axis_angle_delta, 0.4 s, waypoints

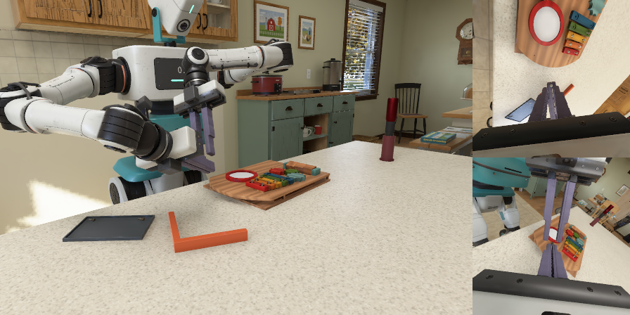R 468 -148 89, -27 84 -47, 82 45 34, 2. L 448 -141 122, 49 -27 -83, 82 46 34, 18. Base. Camera 1026 -543 283, -73 63 -25, 66 75 -2

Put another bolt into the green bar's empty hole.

right position: 0.0 0.0 0.0; rotation: 0.68 0.37 -0.64 0.2; gripper: 0.3
left position: 0.7 -0.2 -1.1; rotation: -0.51 0.30 0.81 0.3; gripper: 1.1
base: 0.0 0.0 0.0
